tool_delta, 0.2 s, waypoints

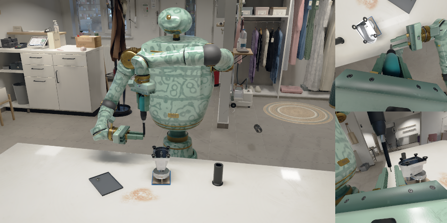R -126 584 1238, 98 0 -19, -19 0 -98, 19. L -112 440 1236, 0 100 0, -75 -1 66, 34. Base. Camera 735, 0 35 94, 100 0 0

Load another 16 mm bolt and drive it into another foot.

R499503485501498497500 L500500498500500500490 B500500500
